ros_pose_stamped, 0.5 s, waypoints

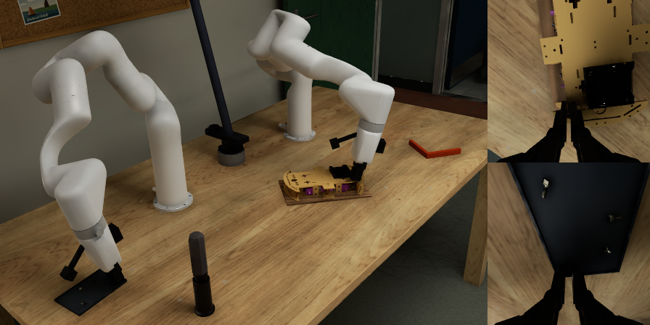R 254 -683 31, 1 21 -98, -100 5 0, 10. L 486 62 75, -17 -16 -97, -67 74 -1, 5. Camera 1227 -1187 815, -63 64 -44, 73 68 -6
right_pose: {position: {x: 0.2544, y: -0.6832, z: 0.0306}, orientation: {x: -0.685, y: 0.720, z: 0.072, w: 0.078}}
right_gripper: {position: 0.0102}
left_pose: {position: {x: 0.4863, y: 0.0623, z: 0.0749}, orientation: {x: 0.355, y: -0.927, z: 0.044, w: 0.108}}
left_gripper: {position: 0.0052}

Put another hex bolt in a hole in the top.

right_pose: {position: {x: 0.2539, y: -0.6829, z: 0.0313}, orientation: {x: -0.685, y: 0.721, z: 0.070, w: 0.080}}
right_gripper: {position: 0.0000}
left_pose: {position: {x: 0.4856, y: 0.0622, z: 0.0732}, orientation: {x: 0.355, y: -0.927, z: 0.044, w: 0.109}}
left_gripper: {position: 0.0000}
